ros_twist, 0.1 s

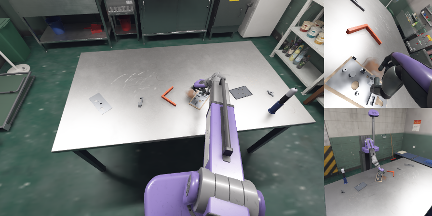R 722 -173 51, 7 -15 -99, 68 73 -6, 6, tips 17 30 104, 18 66 105, 7 36 87, -8 32 78, -19 32 70. Base. Head -6 55. Camera 28 163 894, 57 -6 -82, -10 -99 0

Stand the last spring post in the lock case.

twist: {linear: {x: -0.036, y: 0.040, z: 0.005}, angular: {x: 0.33, y: 0.15, z: 0.05}}
gripper: {position: 0.007}
thumb: {thumb_x: 0.000, thumb_y: 0.000, thumb_z: 0.000}
index: {index_x: 0.000, index_y: 0.000, index_z: 0.000}
middle: {middle_x: 0.000, middle_y: 0.000, middle_z: 0.000}
ring: {ring_x: 0.000, ring_y: 0.000, ring_z: 0.000}
little: {little_x: 0.000, little_y: 0.000, little_z: 0.000}
cmd_vel: {linear: {x: 0.000, y: 0.000}, angular: {z: 0.00}}
head: {pan: 0.00, tilt: 0.00}
